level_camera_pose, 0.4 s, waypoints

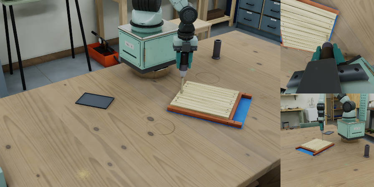R 184 607 1292, 0 100 0, -100 0 -2, 36. Camera 778, 0 50 87, 100 0 0
R546652573500600500400500498036

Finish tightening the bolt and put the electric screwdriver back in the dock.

R546652573500600500400500499026
